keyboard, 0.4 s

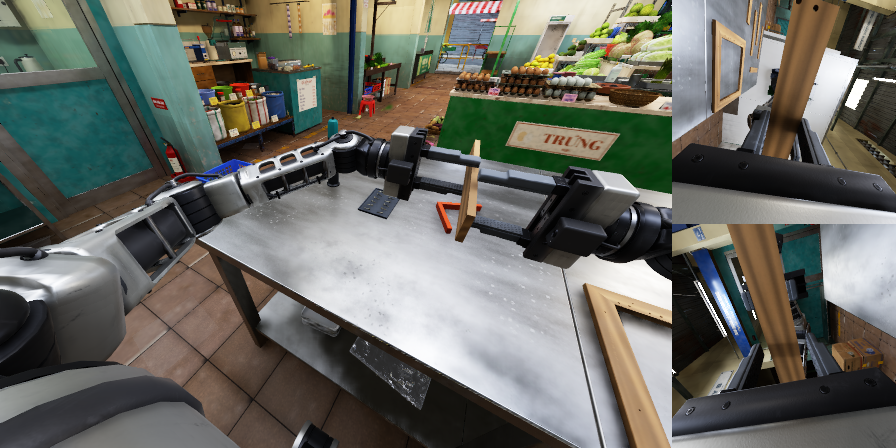R 192 169 259, -89 0 46, 0 100 0, 58. L 202 168 325, 89 0 -46, 0 -100 0, 38. Base. Head 27 39. Camera 1183, 0 63 77, 100 0 0

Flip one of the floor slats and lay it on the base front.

R> x58 L> x10
